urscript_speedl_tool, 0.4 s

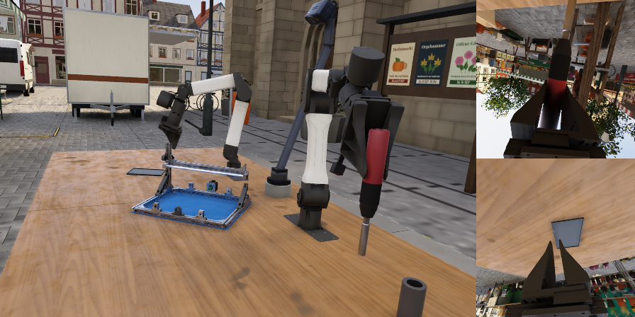R -266 292 1529, -34 94 -1, 6 0 -100, 13. L 228 133 556, -1 42 -91, 100 1 -1, 31. Camera 408, 1 21 98, 100 -5 0

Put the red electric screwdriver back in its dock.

speedl(in_tool([0.000, -0.002, -0.001, 0.00, 0.00, 0.00]), a=5) # right
rq_move(209) # right
speedl(in_tool([0.009, 0.190, 0.024, -0.41, -0.02, -0.19]), a=5) # left
rq_move(184) # left
